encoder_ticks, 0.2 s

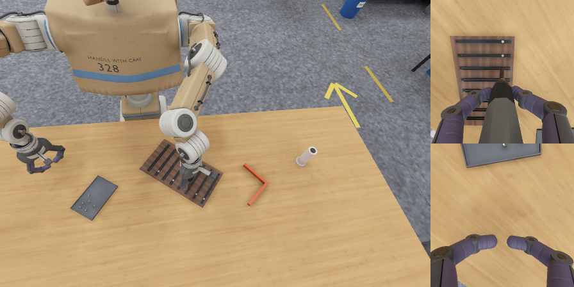R joints 116 42 -119 114 -71 11 -152, 369 -302 850, 0 0 -100, 65 -76 0, 12, tips 0 -15 130, 0 14 130. L joints 115 -3 -136 48 -68 48 -76, 519 171 911, -1 -1 -100, 78 -63 0, 23, tips 0 19 145, 0 -20 146. Torso joints 421. Base. Camera 785 117 1637, -46 21 -86, 20 97 12
3370,2526,691,3342,1239,2169,320,12,0,-15,130,0,14,130,3358,2009,504,2600,1278,2597,1179,23,0,19,145,0,-20,146,421,0,0,2048

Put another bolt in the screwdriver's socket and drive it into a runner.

3370,2528,691,3342,1238,2169,318,12,0,-15,129,0,14,130,3361,2009,506,2601,1276,2598,1179,8,0,-4,134,0,13,130,421,0,0,2048
